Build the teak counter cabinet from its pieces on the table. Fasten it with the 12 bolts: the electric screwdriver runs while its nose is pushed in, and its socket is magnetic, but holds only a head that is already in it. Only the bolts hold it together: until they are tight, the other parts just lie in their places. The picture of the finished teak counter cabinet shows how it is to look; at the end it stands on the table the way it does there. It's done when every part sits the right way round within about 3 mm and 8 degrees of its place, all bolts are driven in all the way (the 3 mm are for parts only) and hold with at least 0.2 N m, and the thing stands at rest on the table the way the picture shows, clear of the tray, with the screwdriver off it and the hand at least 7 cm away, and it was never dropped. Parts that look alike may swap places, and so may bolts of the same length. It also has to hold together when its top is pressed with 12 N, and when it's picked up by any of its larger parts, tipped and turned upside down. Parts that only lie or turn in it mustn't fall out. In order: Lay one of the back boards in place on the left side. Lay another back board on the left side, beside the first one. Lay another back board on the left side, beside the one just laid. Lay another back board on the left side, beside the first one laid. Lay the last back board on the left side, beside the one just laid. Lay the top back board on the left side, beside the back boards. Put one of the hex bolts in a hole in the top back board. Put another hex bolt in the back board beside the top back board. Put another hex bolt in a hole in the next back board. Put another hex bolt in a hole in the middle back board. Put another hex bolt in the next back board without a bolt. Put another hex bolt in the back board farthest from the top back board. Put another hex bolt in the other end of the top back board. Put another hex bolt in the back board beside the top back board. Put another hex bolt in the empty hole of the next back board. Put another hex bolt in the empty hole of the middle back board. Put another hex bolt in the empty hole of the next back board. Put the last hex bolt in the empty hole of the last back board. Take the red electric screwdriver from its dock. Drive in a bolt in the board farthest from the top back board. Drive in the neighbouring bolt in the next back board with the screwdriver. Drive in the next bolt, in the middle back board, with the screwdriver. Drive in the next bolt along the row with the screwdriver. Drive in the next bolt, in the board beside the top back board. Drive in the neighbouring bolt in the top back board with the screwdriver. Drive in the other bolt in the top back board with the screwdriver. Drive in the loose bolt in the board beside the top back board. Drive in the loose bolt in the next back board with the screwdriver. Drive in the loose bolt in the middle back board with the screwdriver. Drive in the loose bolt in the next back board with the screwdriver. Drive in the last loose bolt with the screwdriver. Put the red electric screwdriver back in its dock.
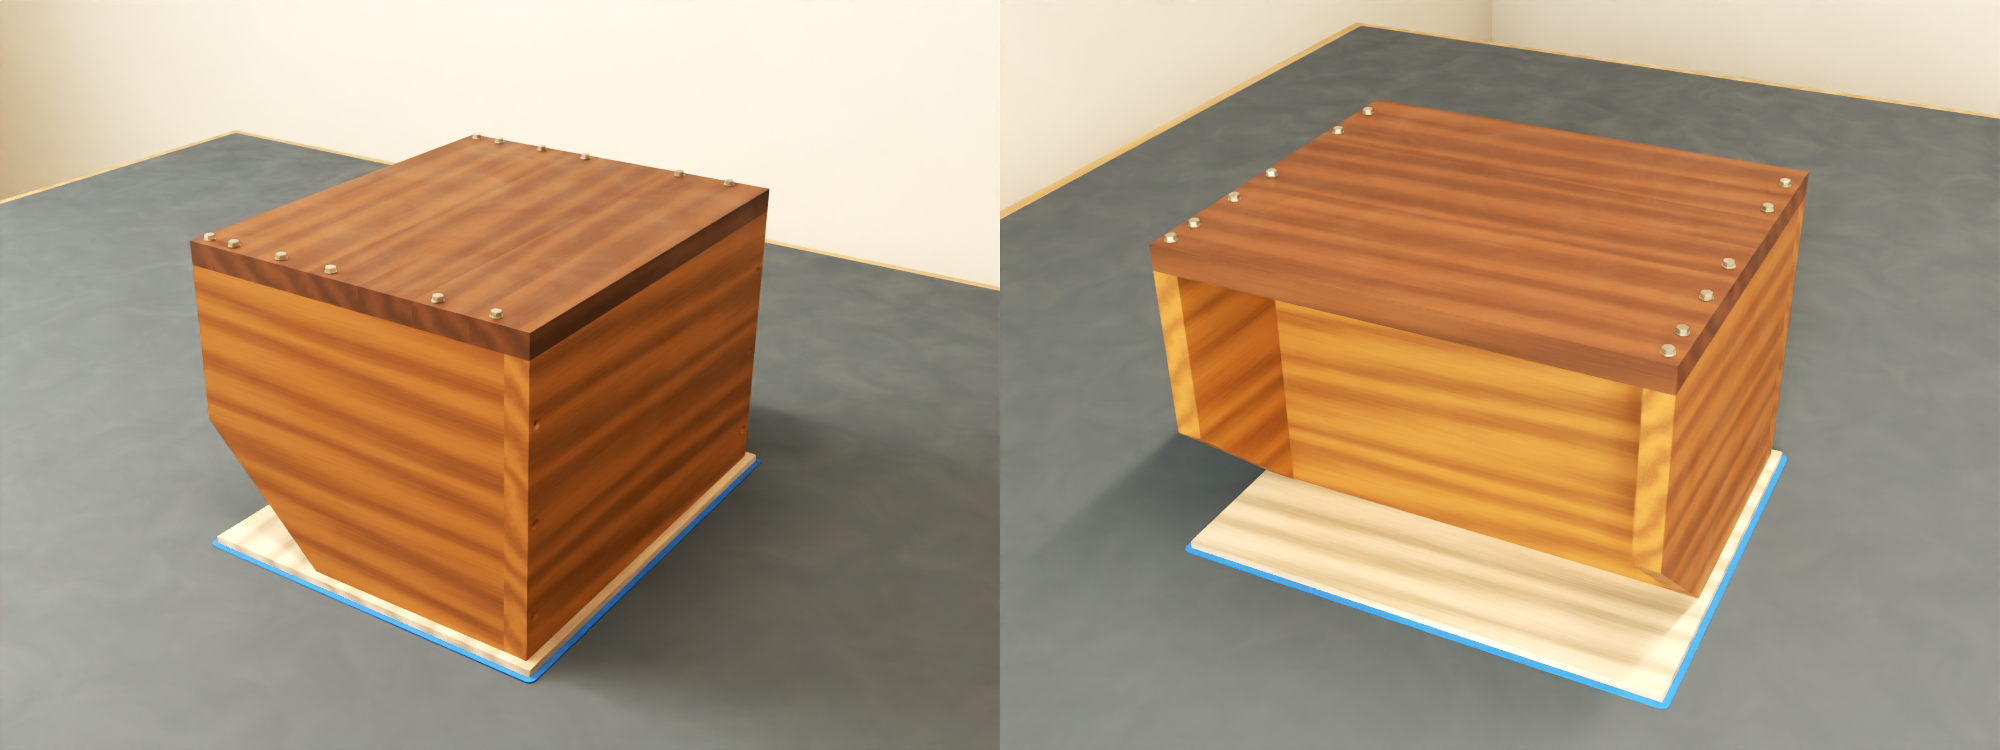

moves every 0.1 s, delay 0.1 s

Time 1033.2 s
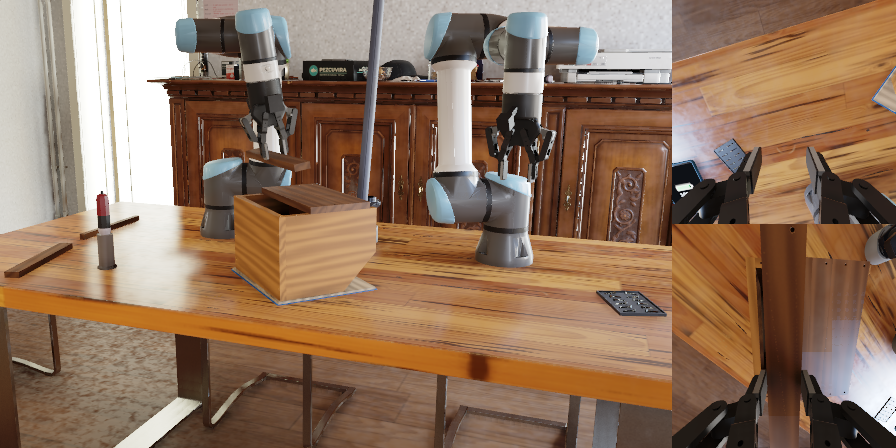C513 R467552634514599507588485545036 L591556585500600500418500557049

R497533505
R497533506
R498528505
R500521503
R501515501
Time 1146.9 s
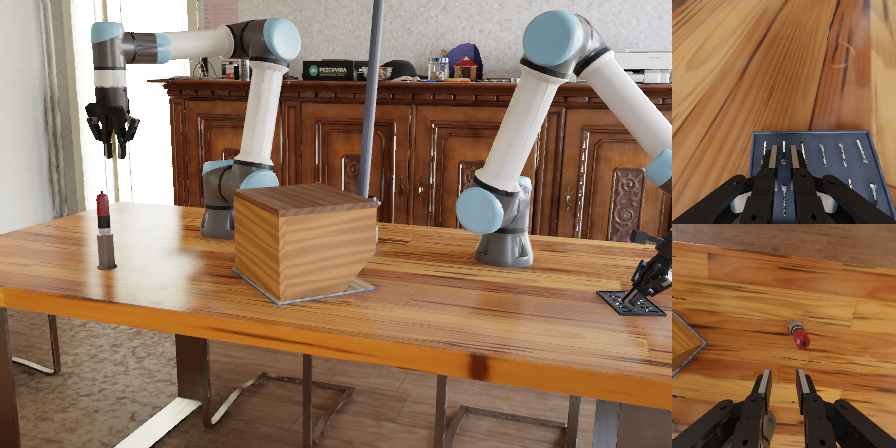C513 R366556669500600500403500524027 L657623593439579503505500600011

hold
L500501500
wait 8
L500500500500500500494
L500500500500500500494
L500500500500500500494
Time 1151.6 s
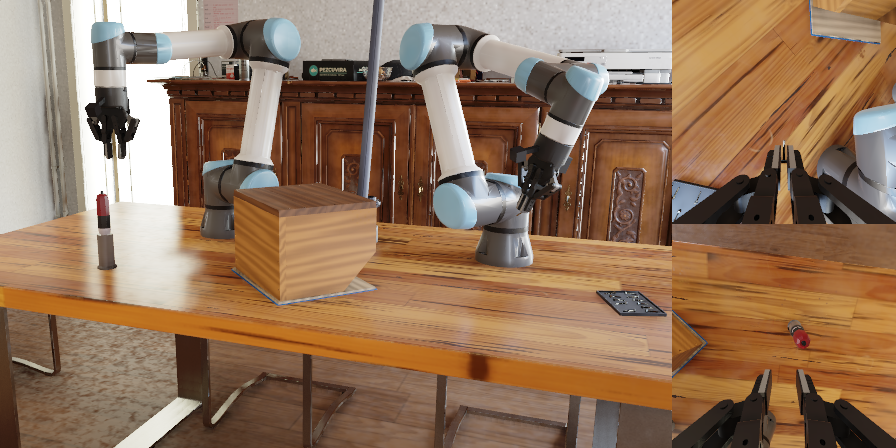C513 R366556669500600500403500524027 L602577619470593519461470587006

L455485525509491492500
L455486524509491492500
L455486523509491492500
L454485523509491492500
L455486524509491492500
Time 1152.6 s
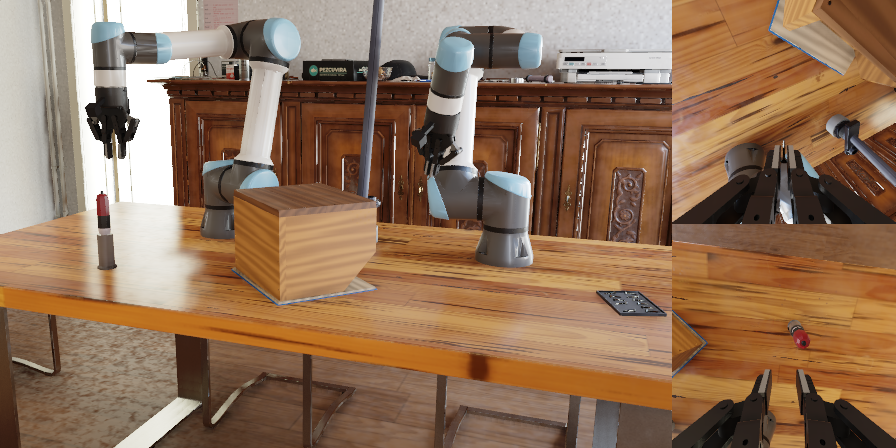C513 R366556669500600500403500524027 L555561646492591541424468556006

L457488526509491492500
L456488527509491492500
L455488527508490492500
L454489527508490492500
L453489526509490492500
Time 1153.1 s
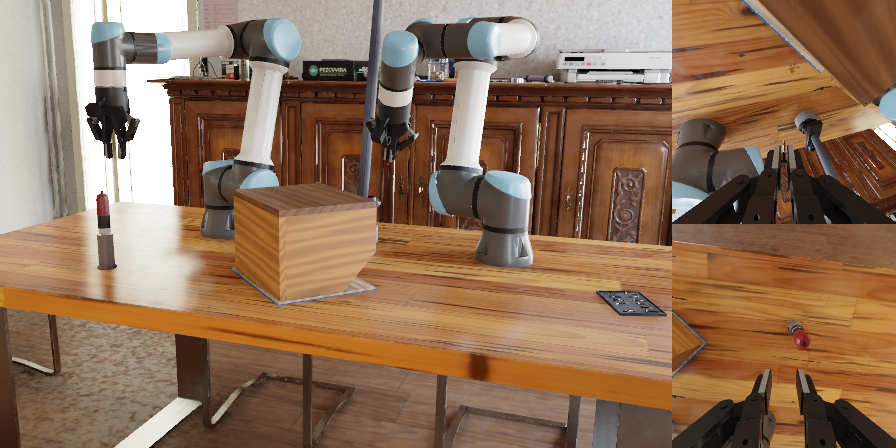C513 R366556669500600500403500524027 L531554661499585552410476538006

L453490526509490492500
L453491527509490492500
L454493527509490491500
L455498526509490491500
L454504525509490491500
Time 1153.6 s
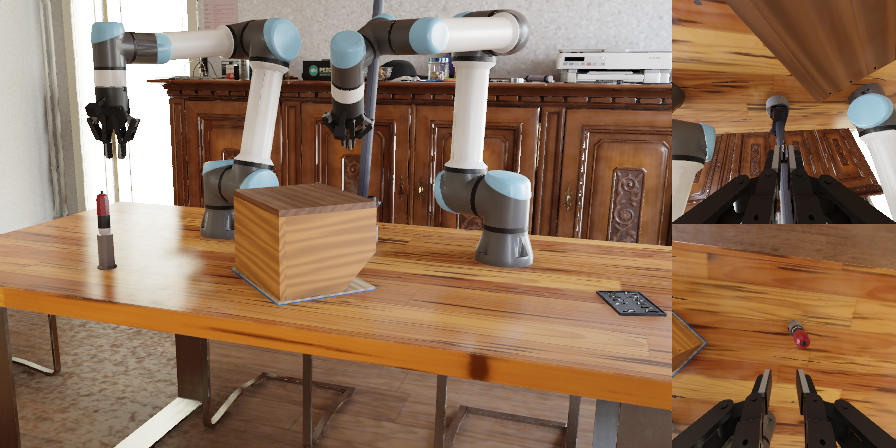C513 R366556669500600500403500524027 L507549676504577564402489518006

L459517522508491492500
L467530517507492494500
L481535509505495497500
L492534503503498499500
L497528500
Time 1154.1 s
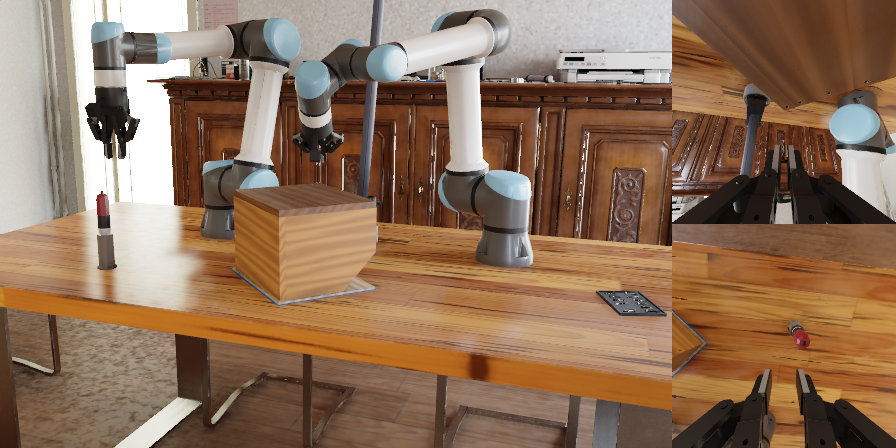C513 R366556669500600500403500524027 L491562686505569572400501506006

L498520499
L499512499
hold
hold
hold
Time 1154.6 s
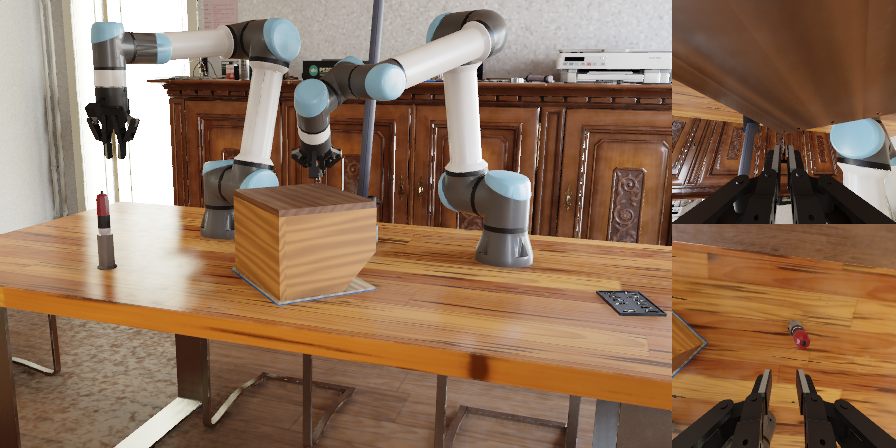C513 R366556669500600500403500524027 L490569686504568573400500505006

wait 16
L500502499
L500504497
L500505497
L500503498
L500502499
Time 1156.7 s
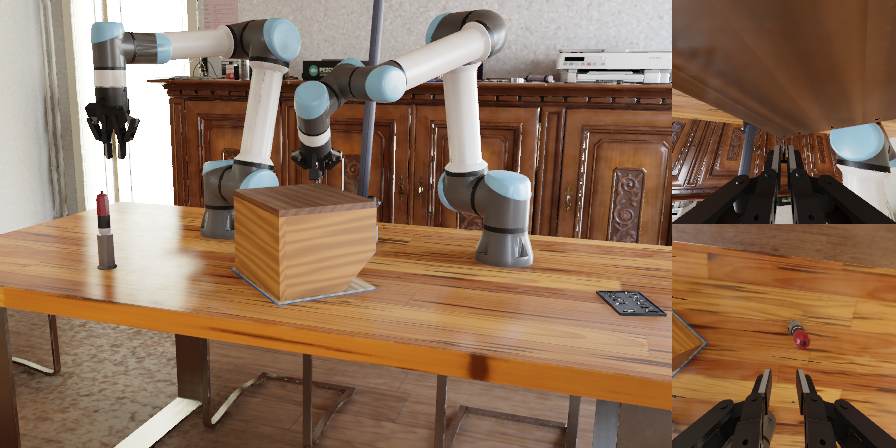C513 R366556669500600500403500524027 L490570685504568573400500505006

L499502500
hold
L500501501
L500501500
L500502500
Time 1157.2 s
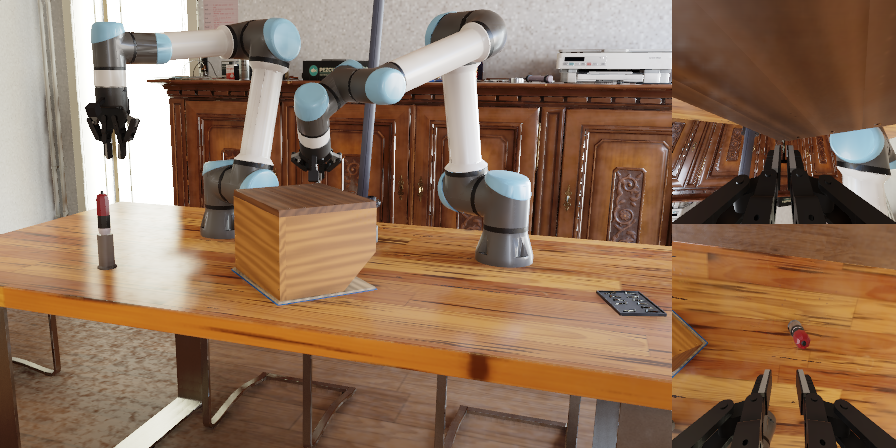C513 R366556669500600500403500524027 L490571685504568573400500505006

L500502500
L500502500
L500502500
hold
hold
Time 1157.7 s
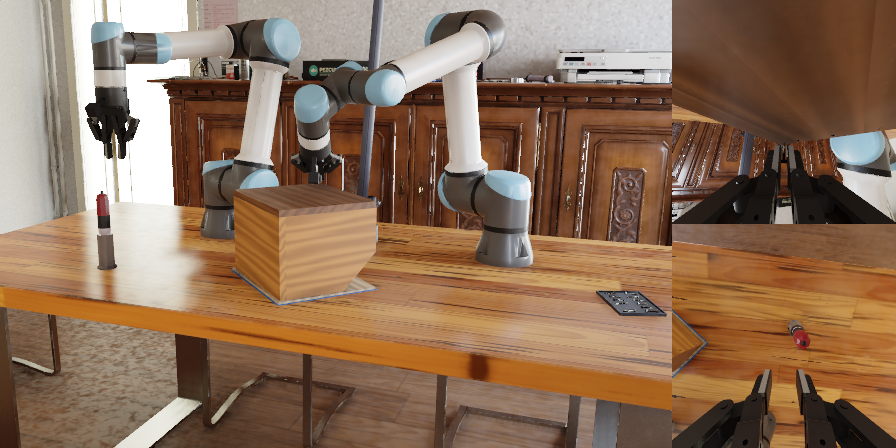C513 R366556669500600500403500524027 L490572685504568573400500505006

hold
hold
hold
hold
hold
hold
L500501499
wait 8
L500500500500500500504
hold
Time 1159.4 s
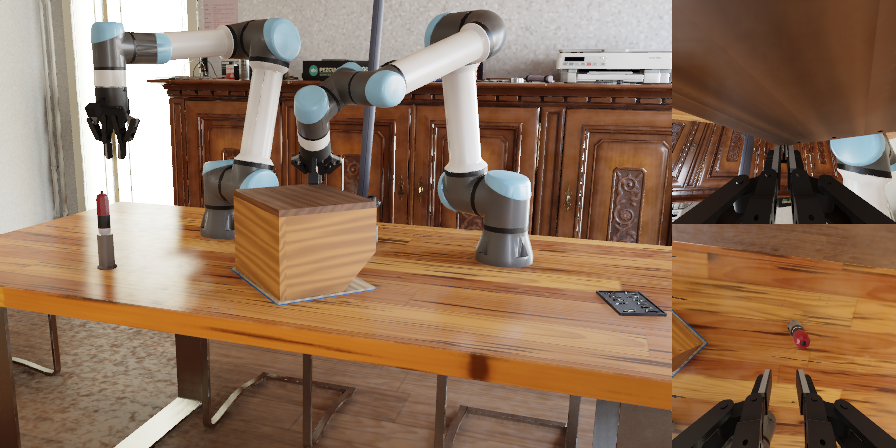C513 R366556669500600500403500524027 L490573684504568573400500505006

hold
hold
hold
hold
hold
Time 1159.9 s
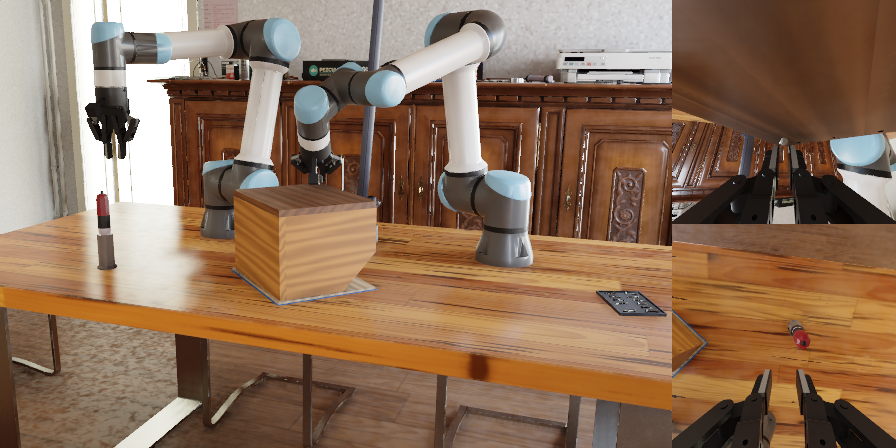C513 R366556669500600500403500524027 L490573684504568573400500505010

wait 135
L500499500
L501492500
L501484500
L500485500500503503500
L499491500501508507500
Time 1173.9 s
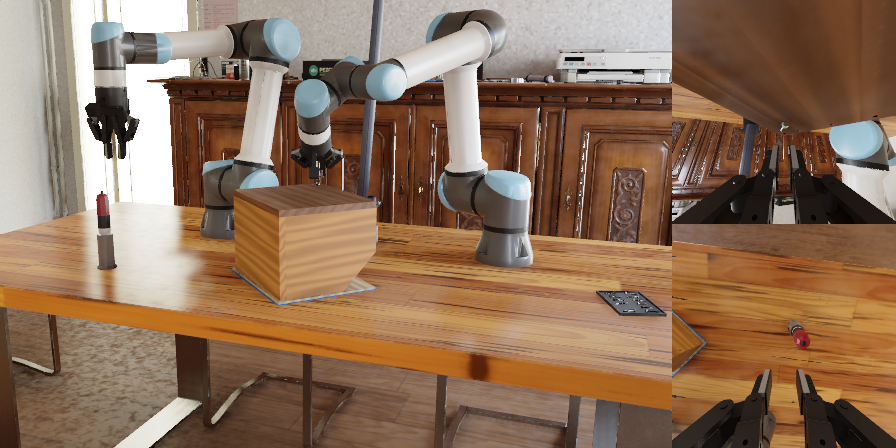C513 R366556669500600500403500524027 L490568684504568573400499506010

L500495500501511510500
L500497499501513511500
L500499499501514512500
L500500499502514513500
L500499500502514512500
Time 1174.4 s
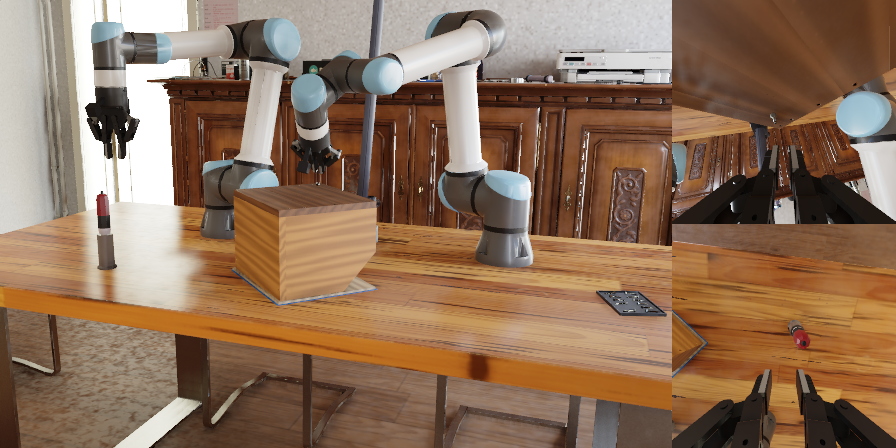C513 R366556669500600500403500524027 L490566684507568573406479528010

L500499499501514512500
L500499499501514512500
L500500499502514513500
L500500499502514513500
L500499499501513512500
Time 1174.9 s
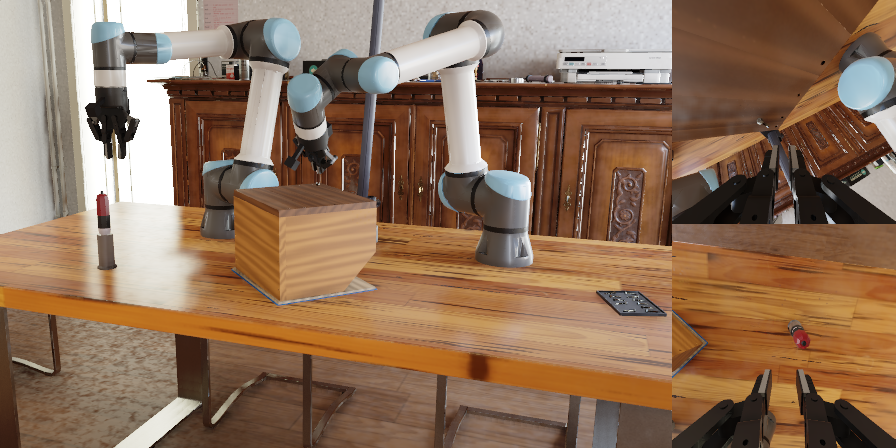C513 R366556669500600500403500524027 L490566684510568573424457549010

L501499499501514512500
L501499499502514512500
L500499499502514512500
L500500499501514513500
L500500499501514513500
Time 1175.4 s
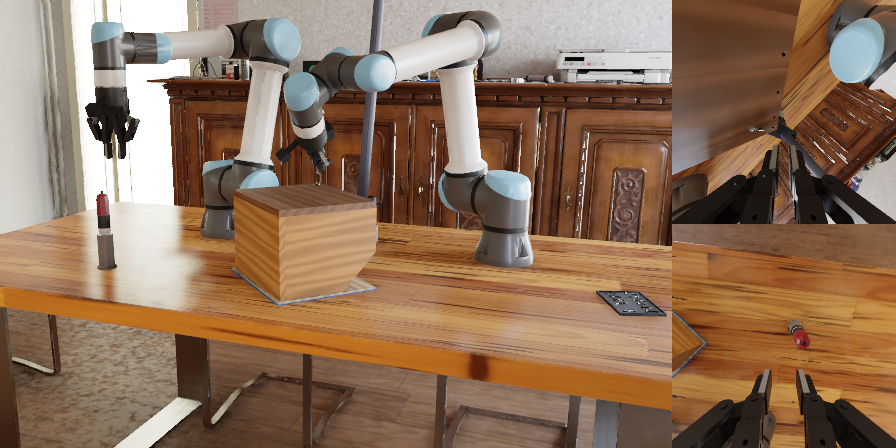C513 R366556669500600500403500524027 L491565683513569572455440566010

L500500499502514512500
L500500499502514512500
L500500499501513512500
L500499499501513512500
L500499499502514512500
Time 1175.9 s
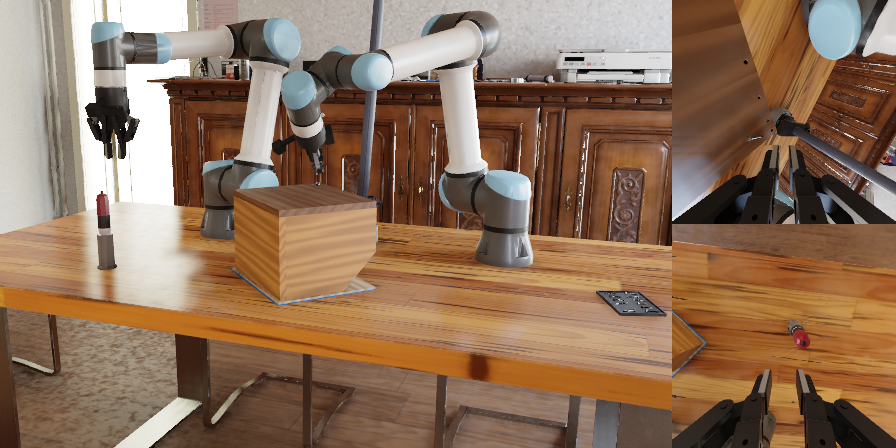C513 R366556669500600500403500524027 L491565683515570570485432571010

L500500499502514512500
L500501499501514512500
L500501499501514513500
L499501499502514513500
L499501499502514512500
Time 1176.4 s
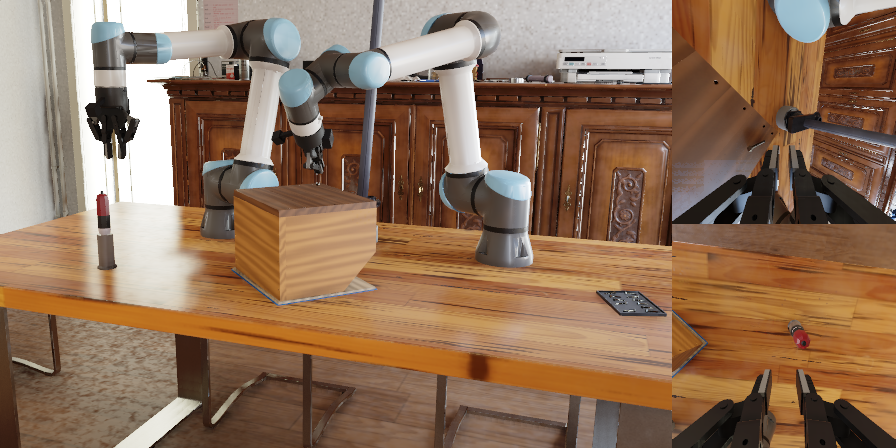C513 R366556669500600500403500524027 L491565682517571568524430567010

L500501498501514512500
L500501498501514512500
L500501499502513512500
L500501499502514512500
L500501499502514513500
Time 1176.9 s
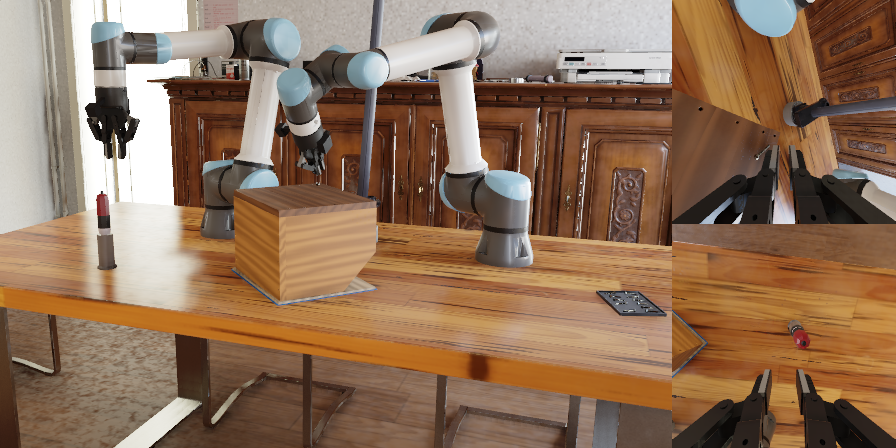C513 R366556669500600500403500524027 L490566681518573566553436556010

L500502499502514513500
L500501498501513512500
L499501498501514512500
L499502499502514512500
L500503499502514512500
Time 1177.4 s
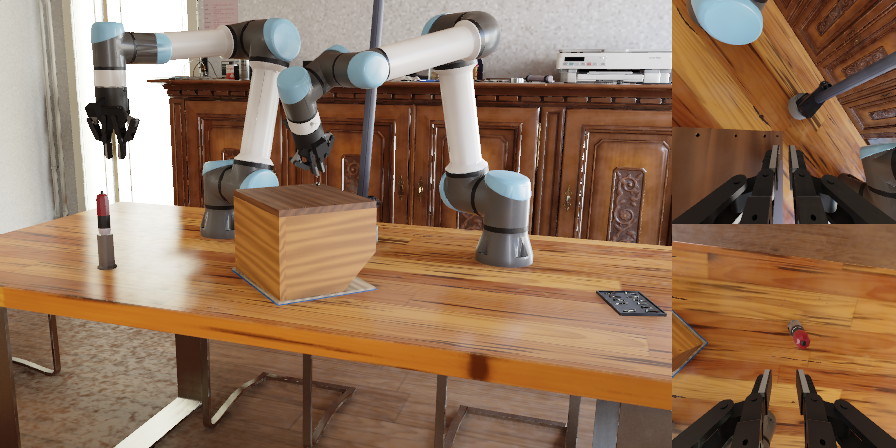C513 R366556669500600500403500524027 L490567680518575564579451536010

L500502499501514512500
L500501499501514512500
L500501498502514512500
L499501498502514513500
L499501498502514513500
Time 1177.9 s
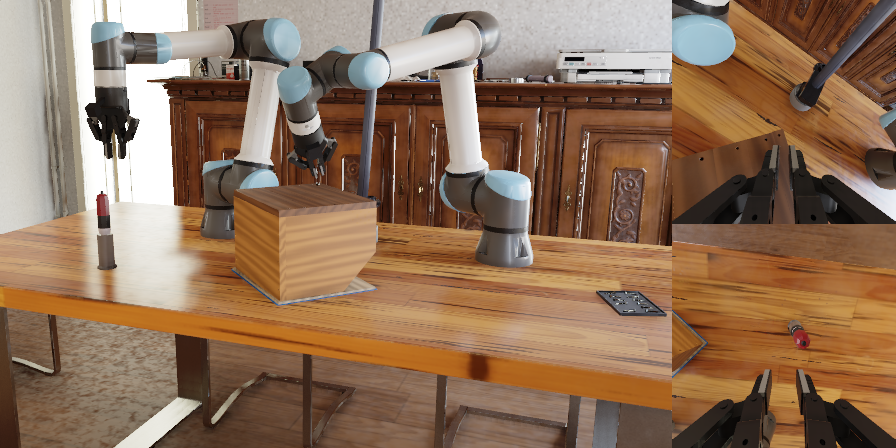C513 R366556669500600500403500524027 L490568680516577562596473508010

L499501498502514512500
L499502498501513512500
L500502499501513511500
L500501500501512511500
L500501499501509508500
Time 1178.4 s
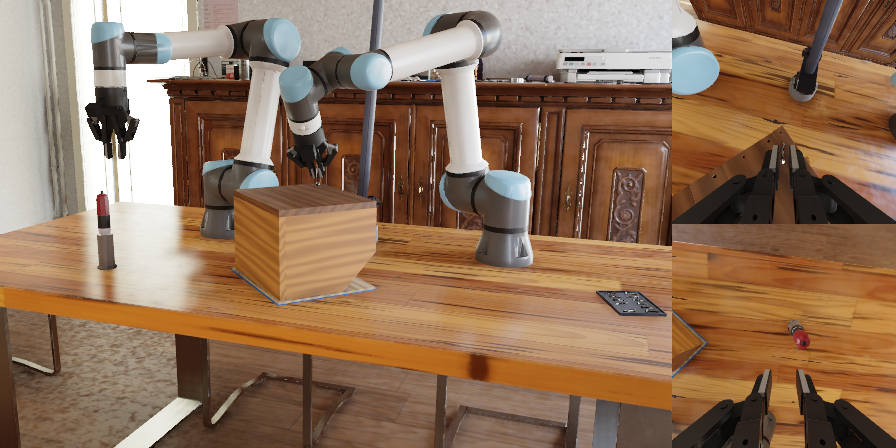C513 R366556669500600500403500524027 L490569679515578560599492485010

L500500499501506505500
L500500499501503503500
L500500500500501501500
hold
hold
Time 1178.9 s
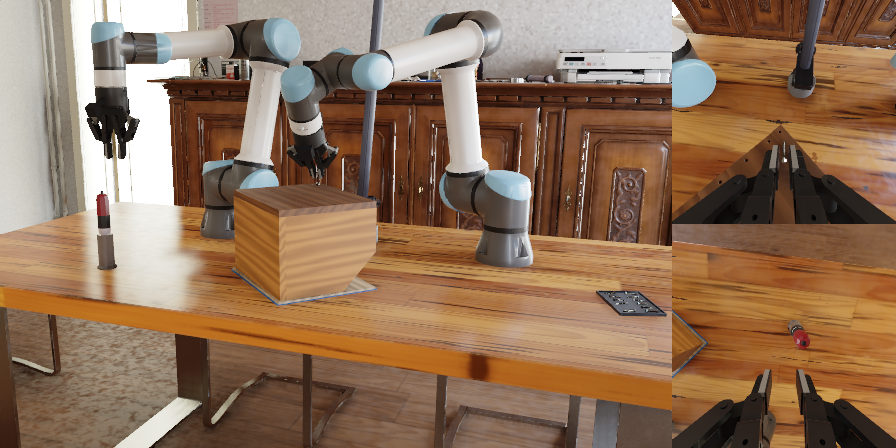C513 R366556669500600500403500524027 L490569679514579560597500477010

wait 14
L500503500500499500500
L500507500500498500500
L500507500
L500506500
L500504500
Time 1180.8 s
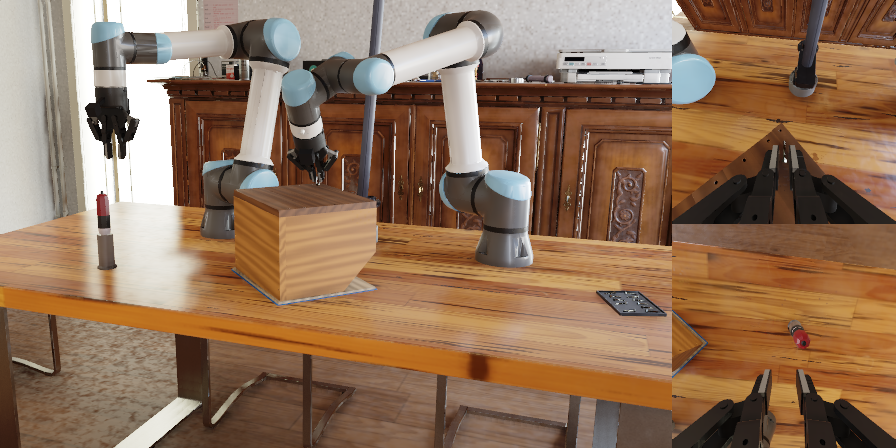C513 R366556669500600500403500524027 L490571679513579560598500479010

L500504500
hold
L500502500
L501502500
hold
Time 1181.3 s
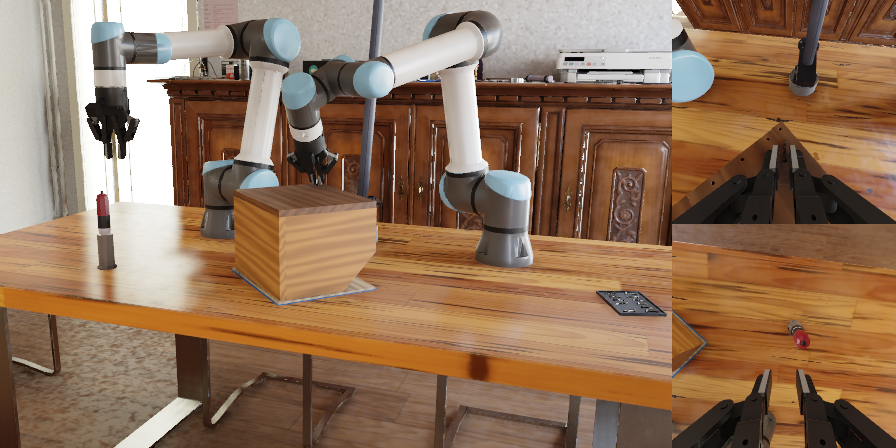C513 R366556669500600500403500524027 L490573679513579560598500479010

hold
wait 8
L500501500500500500490
hold
hold
hold
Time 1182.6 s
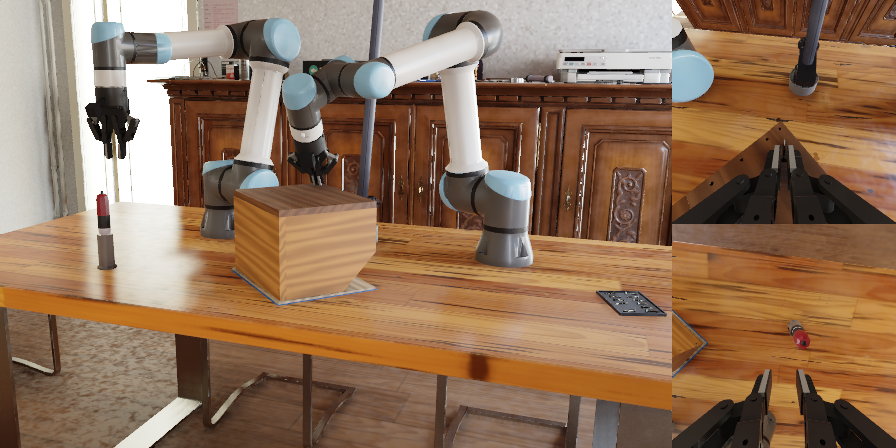C513 R366556669500600500403500524027 L490573679513579560598500479006

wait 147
L500498500
L500490500
L500483501499500500500
L500485501496497498500
L499491502492494495500
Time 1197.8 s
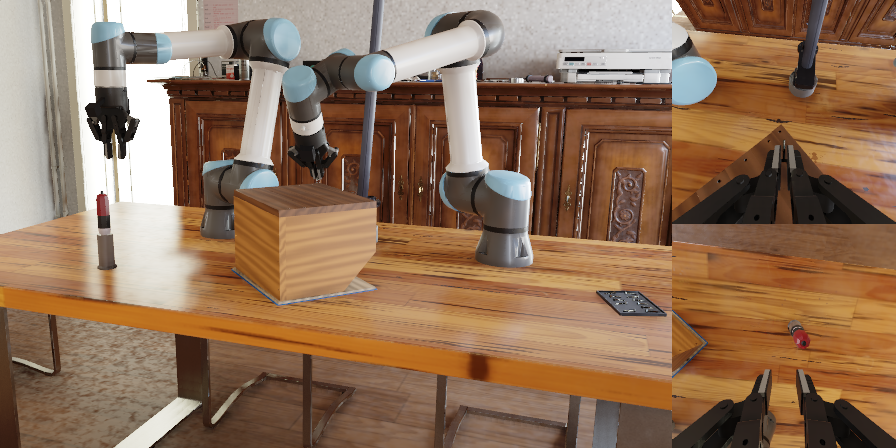C513 R366556669500600500403500524027 L490568679513580559598499480006

L498495502489492493500
L497496503486490493500
L498497504485490493500
L498497504485490493500
L498498503486490493500
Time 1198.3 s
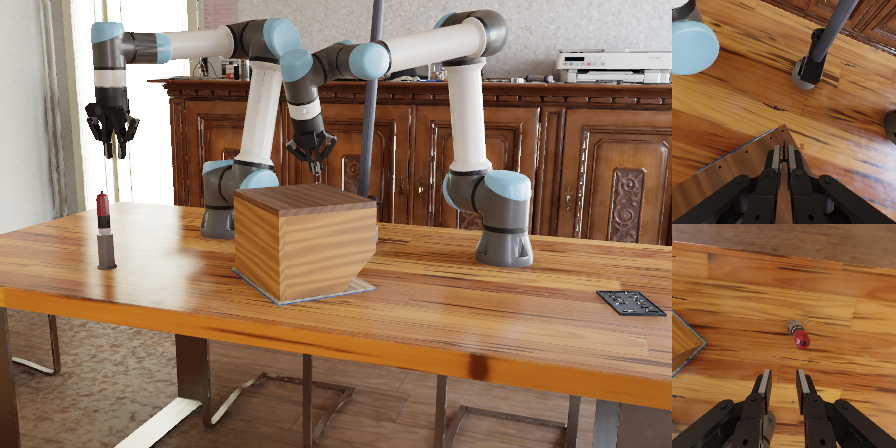C513 R366556669500600500403500524027 L489566680515590542599484498006

L498499503486490493500
L499499503486490493500
L499499503486490493500
L499498504485490493500
L499498504485490493500
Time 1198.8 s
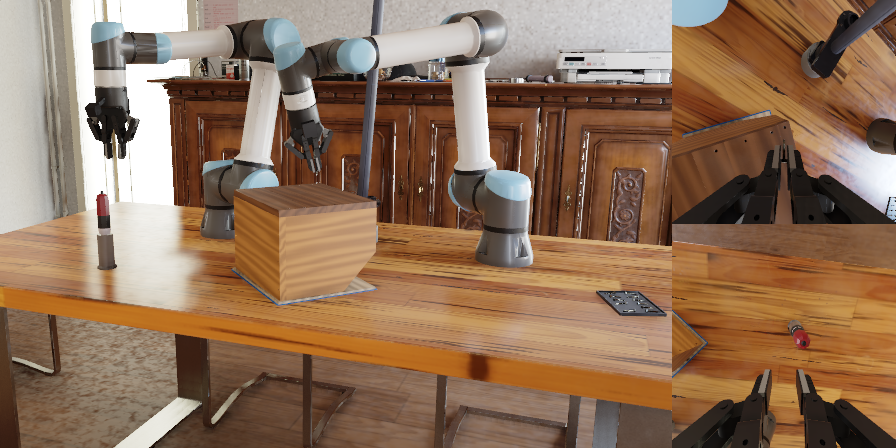C513 R366556669500600500403500524027 L488565682521595521594474523006

L499498503486490493500
L499499503486490493500
L499500504486490493500
L499500504486490493500
L501499504486490493500
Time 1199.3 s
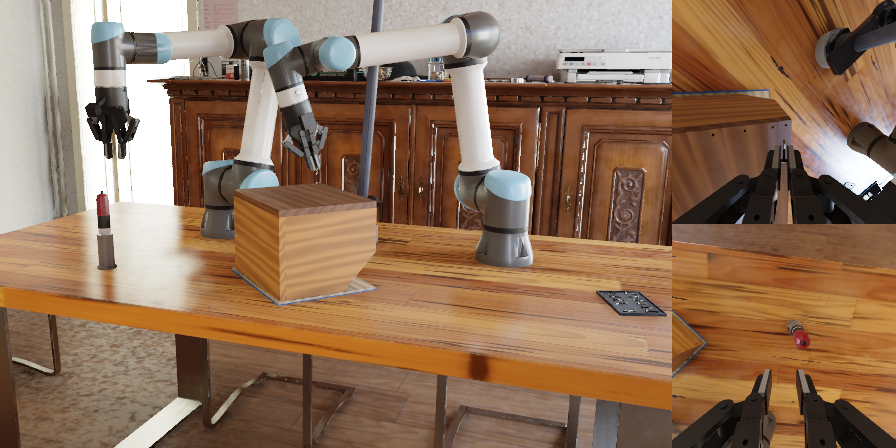C513 R366556669500600500403500524027 L488564684532595500583472548006

L501499504486490494500
L500499504485490493500
L500500504485490493500
L501500504486490493500
L501499505486490493500
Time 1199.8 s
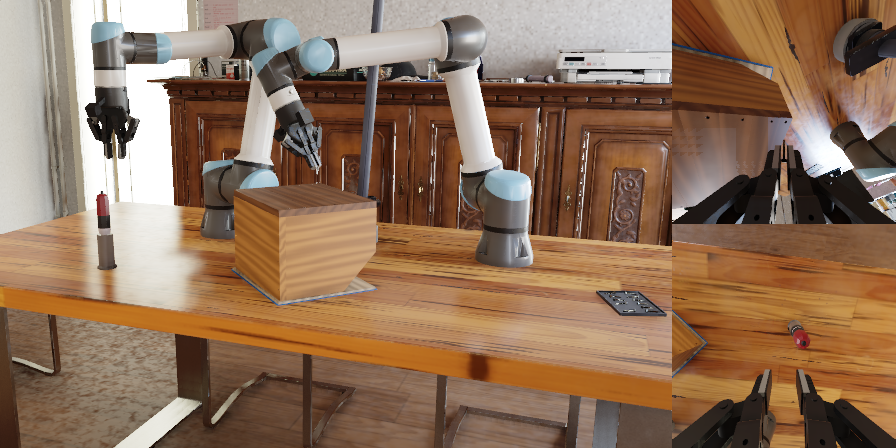C513 R366556669500600500403500524027 L488564686545588482569479570006

L501500504486490493500
L501500504485490493500
L501501504485490494500
L501501504486490494500
L501503503489492494500
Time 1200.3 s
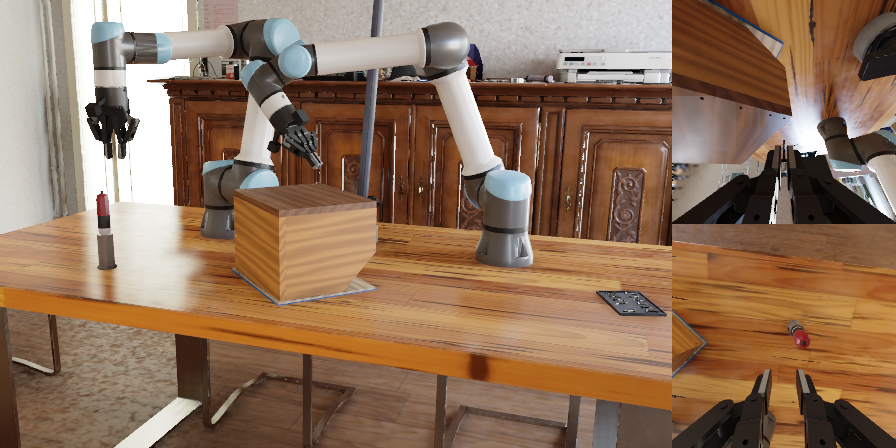C513 R366556669500600500403500524027 L489564688558575469552494585006

L500506503492494495500
L499512501
L499514500499499499500
L500509500
L500503500500500501500
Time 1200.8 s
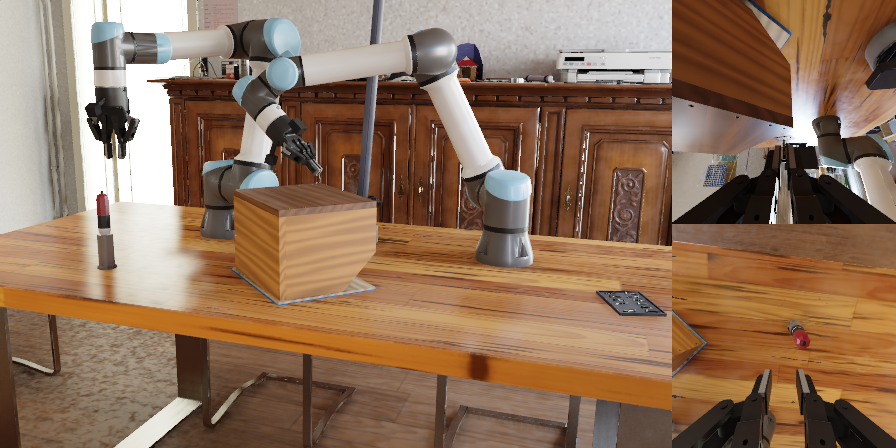C513 R366556669500600500403500524027 L488568689565568467546500589006

hold
hold
hold
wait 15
L499502501
L497504501
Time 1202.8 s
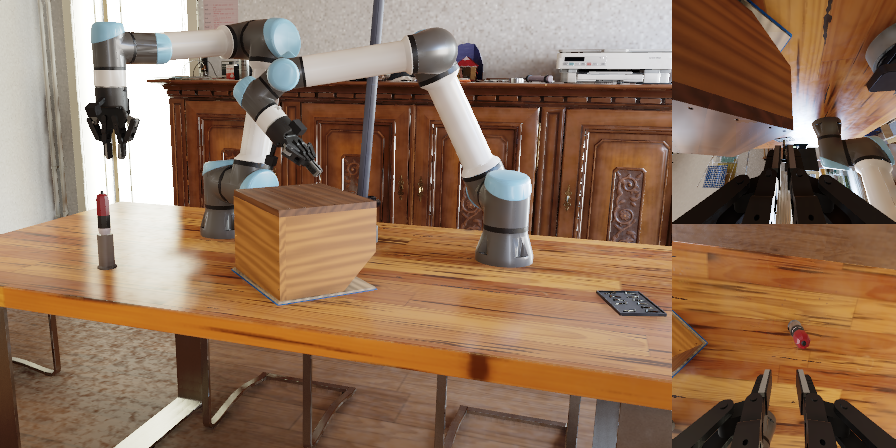C513 R366556669500600500403500524027 L488569689564569467546500589006

L497504501
L498503501
L500503500
L500502500
L500501500
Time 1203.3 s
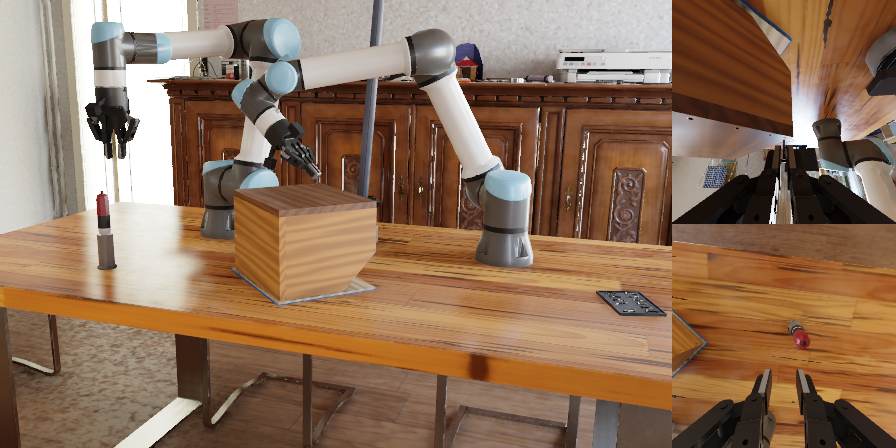C513 R366556669500600500403500524027 L488571689565569467546500589006

L499501500
L500502500
L500502500
L500502500
L500503500
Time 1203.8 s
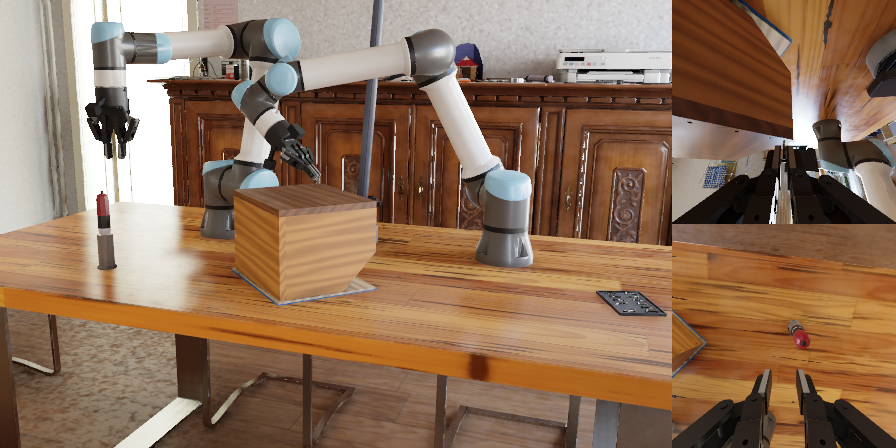C513 R366556669500600500403500524027 L487571689564569467546500589006

L500503500
hold
hold
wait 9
L500500500500500500514
L500500500500500500504
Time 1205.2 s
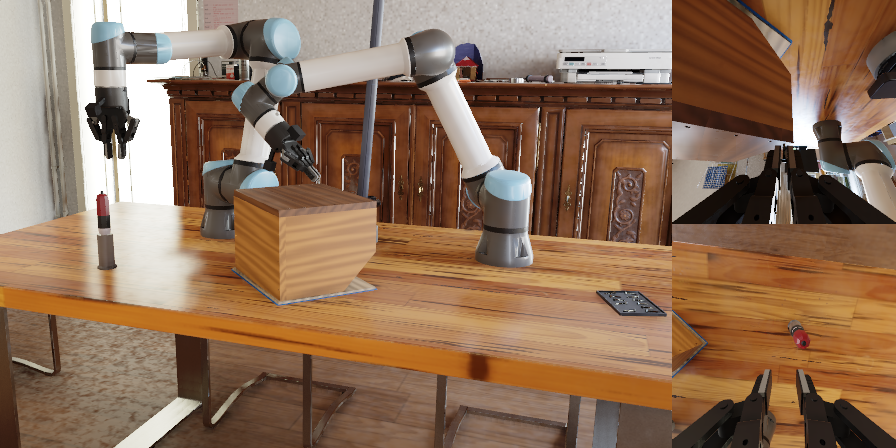C513 R366556669500600500403500524027 L487572689564569467546500589006

hold
hold
hold
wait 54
L500494500
L500485500
